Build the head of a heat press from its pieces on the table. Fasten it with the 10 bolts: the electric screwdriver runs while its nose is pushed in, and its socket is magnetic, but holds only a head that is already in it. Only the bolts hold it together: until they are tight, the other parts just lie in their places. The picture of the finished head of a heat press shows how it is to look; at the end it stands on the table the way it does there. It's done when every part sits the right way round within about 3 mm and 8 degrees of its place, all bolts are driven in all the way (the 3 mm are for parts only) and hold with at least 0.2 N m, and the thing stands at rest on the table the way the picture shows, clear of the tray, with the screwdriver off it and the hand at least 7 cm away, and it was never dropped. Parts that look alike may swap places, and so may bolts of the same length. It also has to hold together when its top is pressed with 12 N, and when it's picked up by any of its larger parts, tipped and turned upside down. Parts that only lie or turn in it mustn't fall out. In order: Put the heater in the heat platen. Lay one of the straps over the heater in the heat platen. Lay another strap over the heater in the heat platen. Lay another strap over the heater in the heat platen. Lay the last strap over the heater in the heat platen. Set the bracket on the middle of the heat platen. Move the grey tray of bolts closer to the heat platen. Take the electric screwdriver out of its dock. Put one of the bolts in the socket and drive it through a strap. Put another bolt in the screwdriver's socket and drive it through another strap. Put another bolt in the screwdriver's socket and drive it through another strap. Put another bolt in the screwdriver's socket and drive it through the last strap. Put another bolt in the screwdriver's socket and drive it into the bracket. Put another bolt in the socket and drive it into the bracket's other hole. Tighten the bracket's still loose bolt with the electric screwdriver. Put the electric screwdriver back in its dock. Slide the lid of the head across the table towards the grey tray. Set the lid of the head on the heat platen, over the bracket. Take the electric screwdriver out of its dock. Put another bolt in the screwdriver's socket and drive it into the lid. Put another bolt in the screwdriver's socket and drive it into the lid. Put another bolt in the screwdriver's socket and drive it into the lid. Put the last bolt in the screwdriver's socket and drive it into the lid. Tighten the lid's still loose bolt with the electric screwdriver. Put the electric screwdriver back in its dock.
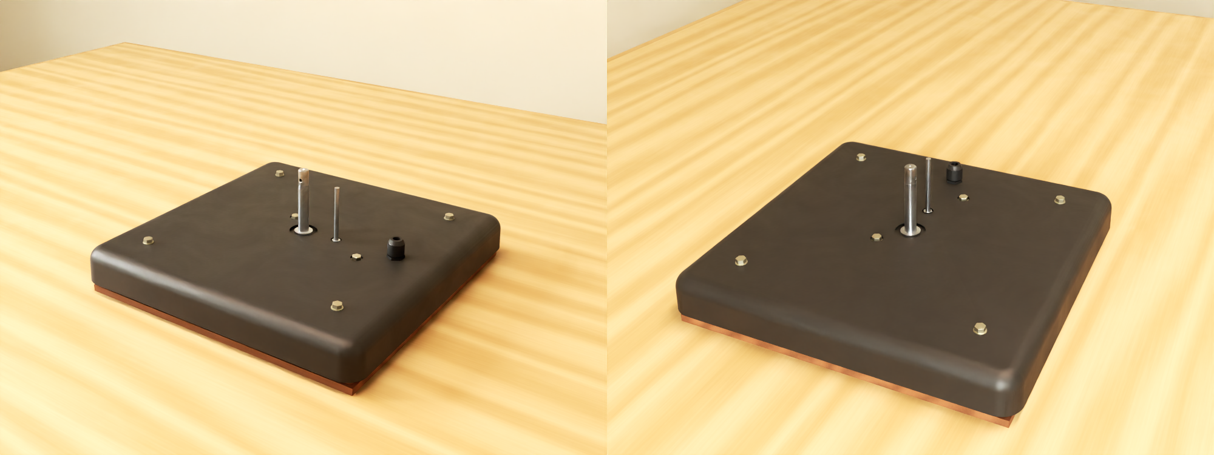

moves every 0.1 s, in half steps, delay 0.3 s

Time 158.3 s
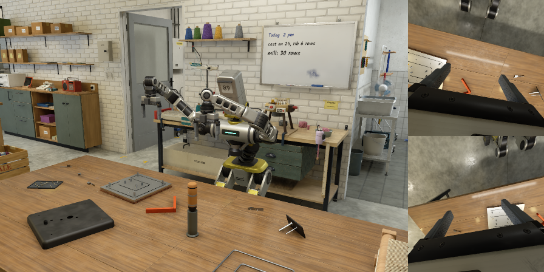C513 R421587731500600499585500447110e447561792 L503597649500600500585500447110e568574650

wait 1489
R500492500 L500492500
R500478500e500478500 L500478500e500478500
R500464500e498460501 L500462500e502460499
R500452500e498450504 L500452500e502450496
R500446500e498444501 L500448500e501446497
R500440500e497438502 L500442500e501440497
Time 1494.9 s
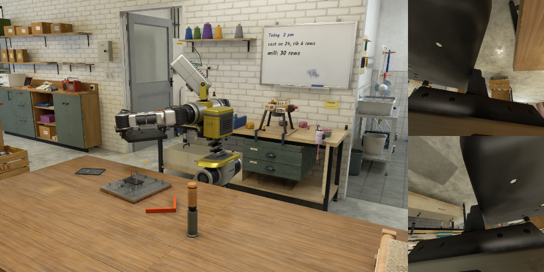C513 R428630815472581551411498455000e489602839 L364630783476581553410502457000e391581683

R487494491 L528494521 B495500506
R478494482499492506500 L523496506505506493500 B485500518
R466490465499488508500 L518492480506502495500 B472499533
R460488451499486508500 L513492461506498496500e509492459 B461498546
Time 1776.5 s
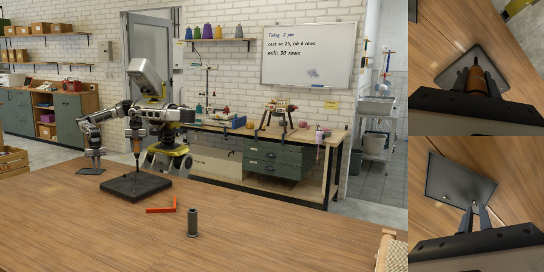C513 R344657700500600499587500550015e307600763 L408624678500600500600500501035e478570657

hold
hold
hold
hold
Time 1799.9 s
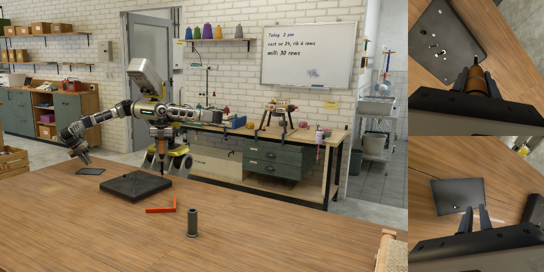C513 R334648698540589523591458502015e310600758 L446615649499600500600501501035e513574672

R483504506483474517500
R482504504483472517500
R482504504483472517500
R483502506483474515500e487488524
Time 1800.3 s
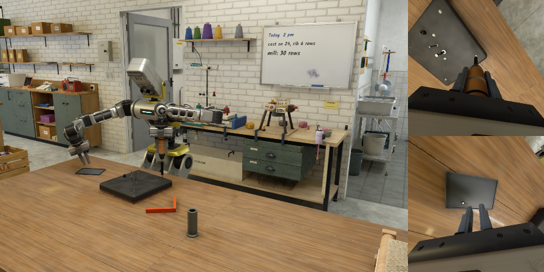C513 R330649700524596517593472525015e308599761 L446616649499600500600501501035e513574672

R483502506483474515500
R485510505485476516500
R486520504484478514500
R491532504491486509500
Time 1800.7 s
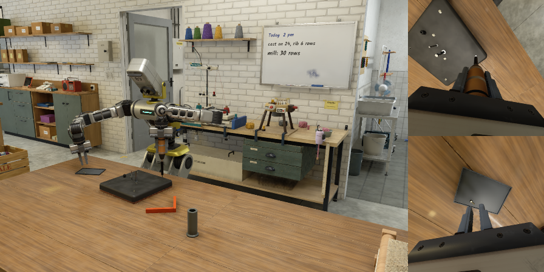C513 R326649701509599508588488547015e305597766 L446616649499600500600501501035e513574672

R497538503497494503500
R502526499
hold
hold
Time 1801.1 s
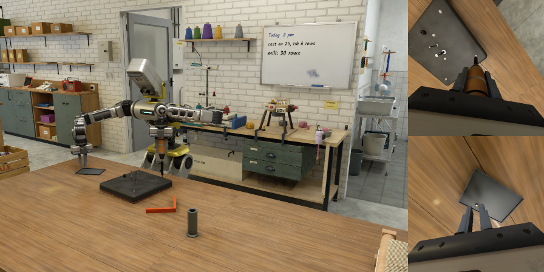C513 R324655702500600500581500559015e304597771 L446615649499600500600501501035e513574672

hold
hold
hold
hold
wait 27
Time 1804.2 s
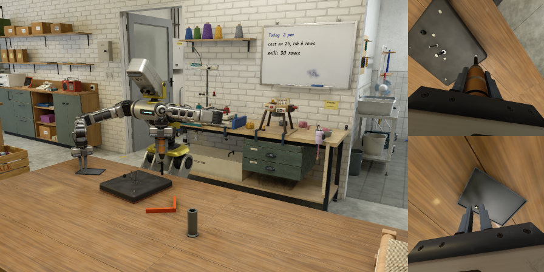C513 R324657701500600500581500559015e304599771 L446615649499600500600501501035e513574672

hold
hold
hold
hold
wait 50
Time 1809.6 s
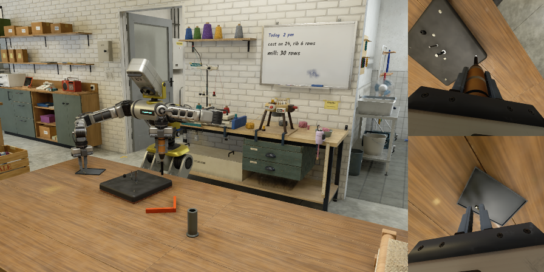C513 R324657701500600500581500559015e304599771 L446615649499600500600501501035e513574672

hold
hold
hold
hold
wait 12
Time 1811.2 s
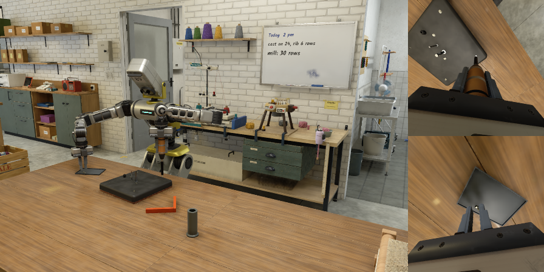C513 R324657701500600500581500559015e304599771 L446615649499600500600501501035e513574672

hold
hold
hold
hold
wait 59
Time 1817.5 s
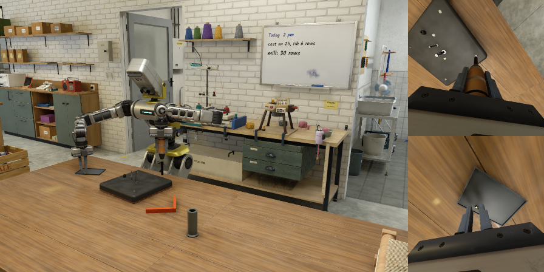C513 R324657701500600500581500559015e304599771 L446615649499600500600501501035e513574672

hold
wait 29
R498502501500500500503
R498512501500504500500 L499504503
R499524503500508500495 L499512503
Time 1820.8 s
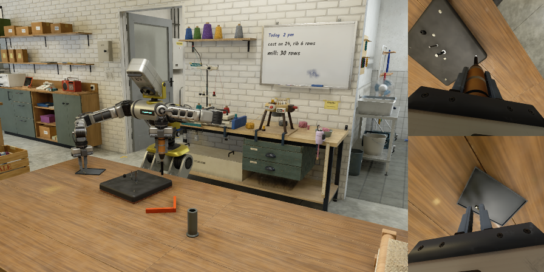C513 R324657701500600500581500559015e304599771 L446616649499600500600501501035e513574672

R499526503 L500514500
R499522503 L500510500
R500512500 L500506500
R500504500500500500487 L500504500
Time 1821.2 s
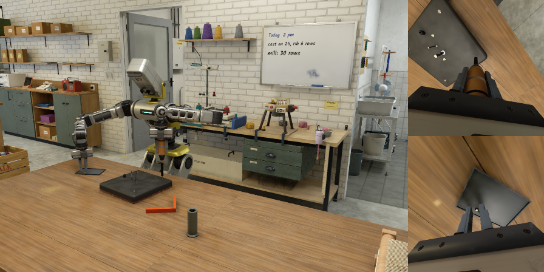C513 R324660702500600500583500556013e305600771 L446617649499600500600501502035e513575672

L500504500
L500504500
hold
L497498499
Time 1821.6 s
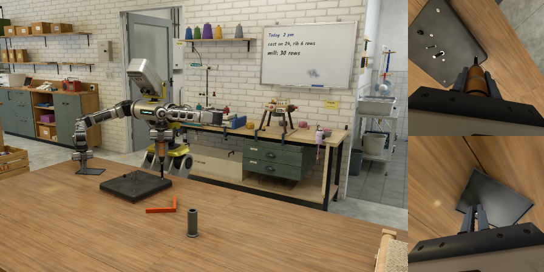C513 R324663702500600500583500556008e305601771 L446619649499600500600501501035e513575672

L499498498
L502498499
L503498501
L502498504
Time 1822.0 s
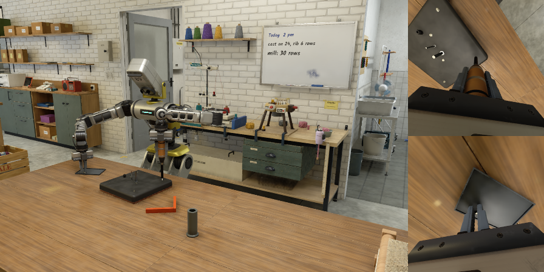C513 R324663702500600500583500556008e305601771 L446620649499600500600501501035e513575672

hold
L499498503
hold
L498498501
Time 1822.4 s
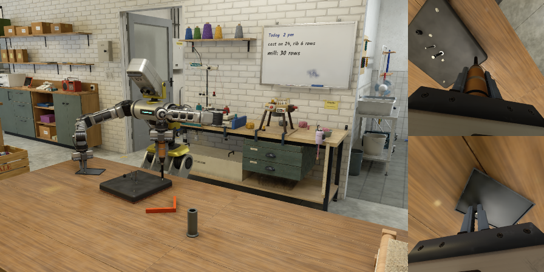C513 R324663702500600500583500556008e305601771 L446620649499600500600501501035e514575672

L496498500
L497498499
L499498498
hold
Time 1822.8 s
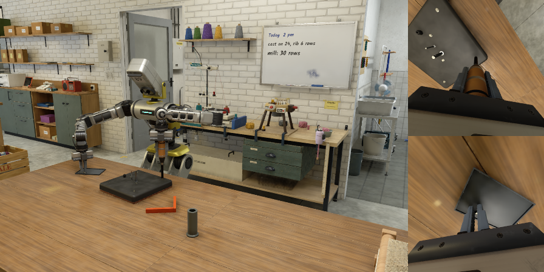C513 R324663702500600500583500556008e305601771 L446620649499600500600501502035e514575672

L500500500
hold
L501500502
hold
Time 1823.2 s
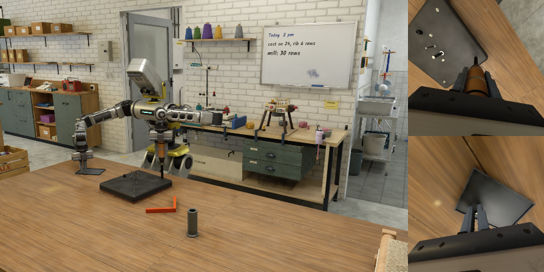C513 R324663702500600500583500556008e305601771 L446620649500600500600500502035e513575672

hold
hold
hold
hold
L500498500
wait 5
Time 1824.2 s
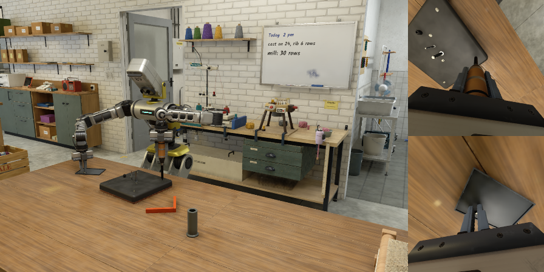C513 R324663702500600500583500556008e305601771 L446621649499600500600501501035e514575672

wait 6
R501494506 L500500500
R501490517 L500502500
R500494520 L500504500
R501506517500500500515 L498504501
R501510511500500500507 L497502499
L497500497
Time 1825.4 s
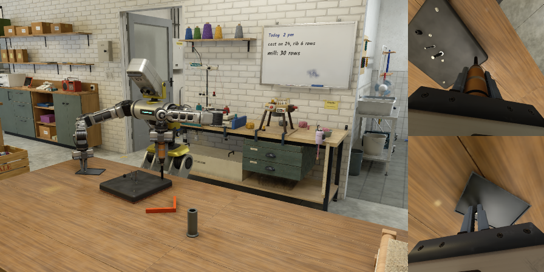C513 R324661704500600499583501556008e304601773 L446621649499600500600501501035e514576672

L499500498
L502502499
R502486499 L503502501
R502470499500498500500 L502502504
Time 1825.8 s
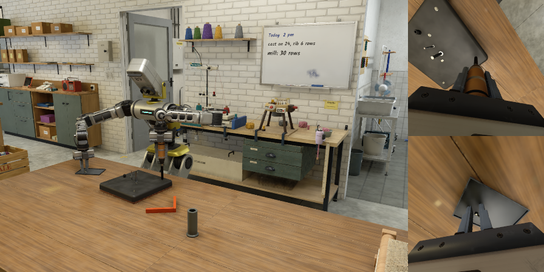C513 R324662706500600499583501556015e304601775 L446622648500600501600500502035e513576672

R505472496500488500500 L500502504
R509484491500474500500 L498500505
R512494488500468500500 L496500502
R512498488500466500500 L496500500
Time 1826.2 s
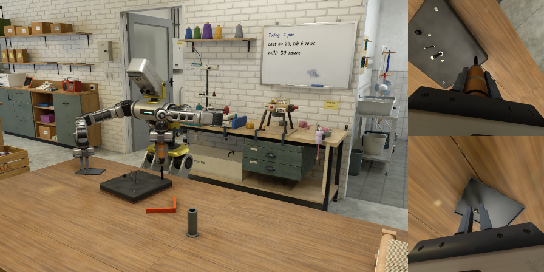C513 R324659706500600499582501558015e304600775 L446622649499600500600501501035e514576672

R508500490500470500500 L497500497
R507500492500476500500 L497500495
R505498496500486500500 L502500495
L505500497
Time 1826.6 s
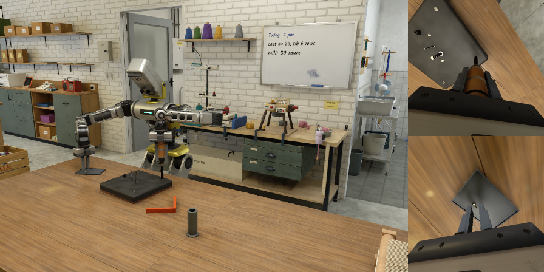C513 R327657703500600499565501576015e304599773 L446622649500600500600500502035e513576672

L505500502
L504502505
L501502506
L498502505
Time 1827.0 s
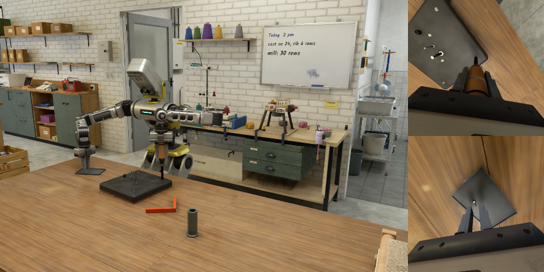C513 R328657703500600499558501581015e304599771 L446622648499600501600501501035e514576672

L495502504
L492502502
L496502500
L500502500
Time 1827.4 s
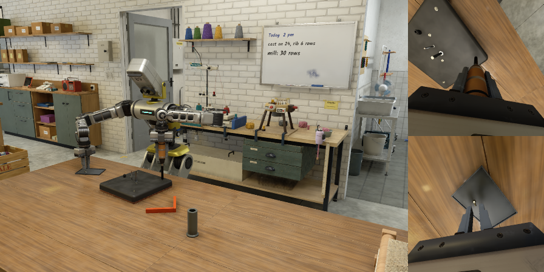C513 R328657703500600499559501581015e304599771 L446622649499600499600501502035e514576673

L502502499
L500504500
L500506500
L500508500
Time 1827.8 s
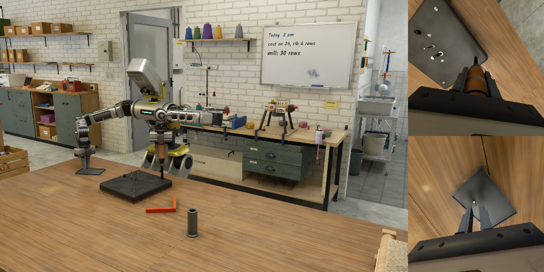C513 R328657703500600499559501581015e304599771 L446622649500600499600500501035e513576672

L500508500
L500508500
L500508500
L500508500
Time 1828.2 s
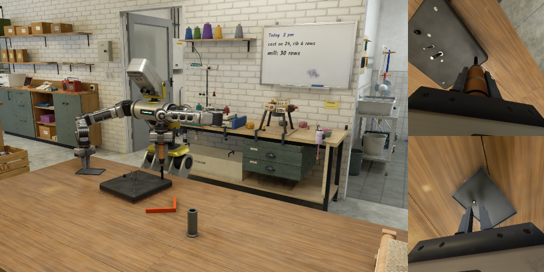C513 R328657703500600499559501581015e304599771 L446622649500600499600500501035e514576672

L500508500
hold
L499508498
hold
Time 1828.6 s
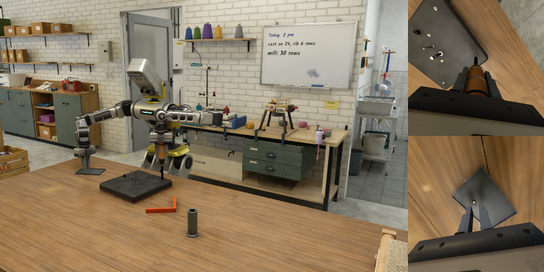C513 R328657703500600499559501581015e304599771 L446622649500600499600500501035e514576672

hold
L498508501
hold
L500508500
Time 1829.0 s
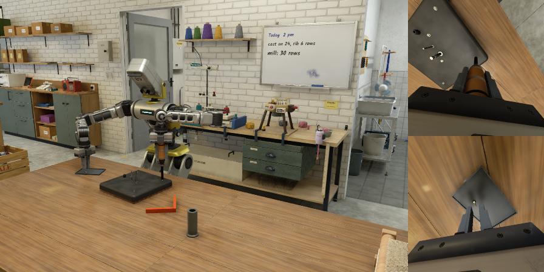C513 R328657703500600499559501581015e304599771 L446623649500600500600500501035e514576672

hold
hold
hold
L498508501
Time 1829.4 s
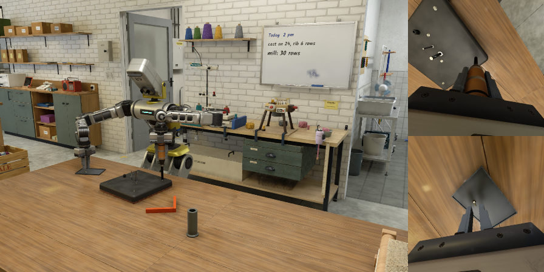C513 R328657703500600499559501581015e304599771 L446623649500600500600500501035e513576672

hold
hold
L500508500
hold
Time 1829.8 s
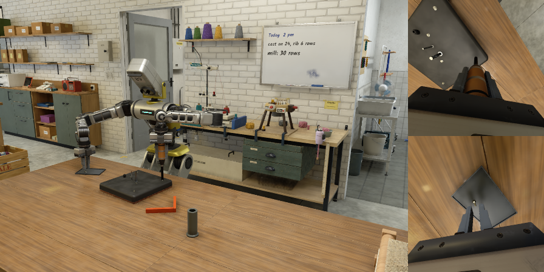C513 R328657703500600499559501581015e304599771 L446623649500600500600500502035e514576672

hold
L498508501
L500510500
hold
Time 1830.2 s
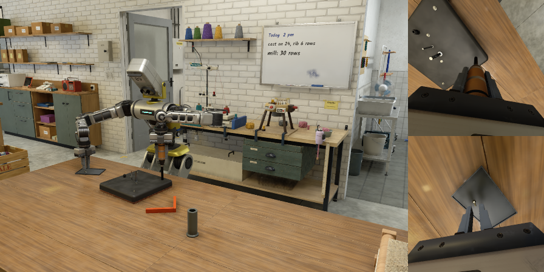C513 R328657703500600499559501581015e304599771 L446623649500600500600500501035e514576672

hold
hold
hold
hold
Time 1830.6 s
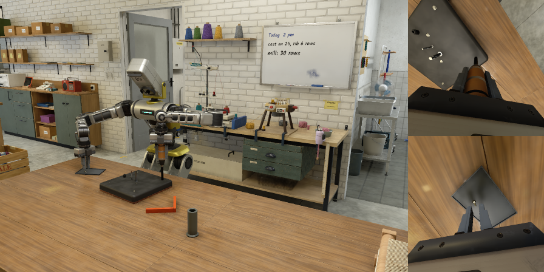C513 R328657703500600499559501581015e304599771 L446624649500600500600500502035e514576672

hold
hold
hold
hold
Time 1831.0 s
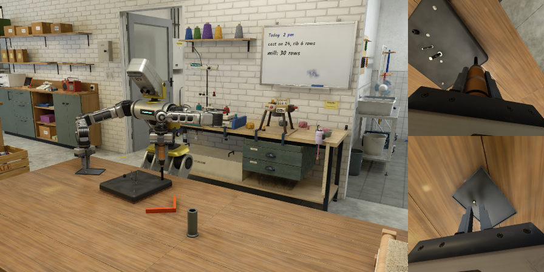C513 R328657703500600499559501581015e304599771 L446624649500600500600500502035e514576672

hold
hold
hold
hold
